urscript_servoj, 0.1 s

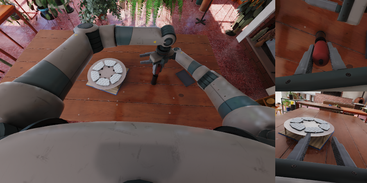R joints 50 21 -60 51 -42 69 -101, 679 -2 124, -9 98 -17, 100 9 0, 60. L joints 78 2 -90 90 -103 89 -63, 543 -113 156, 1 0 -100, 49 -87 1, 36. Torso joints 764. Base. Camera 119 1 708, 43 2 -90, 5 -100 0
servoj([0.8743, 0.3671, -1.0537, 0.8942, -0.7285, 1.2030, -1.7671]) # right
rq_move(136) # right
servoj([1.3535, 0.0411, -1.5697, 1.5691, -1.8013, 1.5610, -1.0999]) # left
rq_move(182) # left
set_torso([0.764])
set_base([0.000, 0.000, 0.0000])

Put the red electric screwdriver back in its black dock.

servoj([1.3428, 0.0433, -1.5778, 1.5680, -1.8131, 1.5512, -1.1010]) # left
rq_move(255) # left
set_base([0.000, 0.000, 0.0001])
